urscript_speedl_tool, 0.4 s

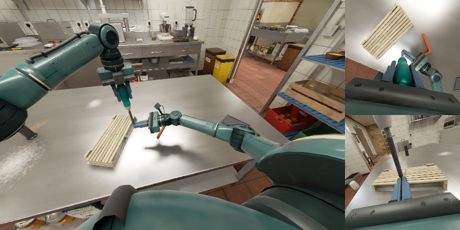R -187 435 405, -98 16 -9, -9 0 100, 2. L -198 262 403, 0 100 1, 88 0 48, 35. Base. Head -21 42. Camera 535, 0 67 74, 100 0 0

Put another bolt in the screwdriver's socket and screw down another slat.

speedl(in_tool([0.003, -0.003, 0.001, 0.00, 0.00, 0.00]), a=5) # right
rq_move(254) # right
speedl(in_tool([0.001, 0.002, 0.000, 0.01, 0.00, 0.13]), a=5) # left
rq_move(255) # left
set_base([0.000, 0.000, 0.000])
set_head([0.00, 0.00])
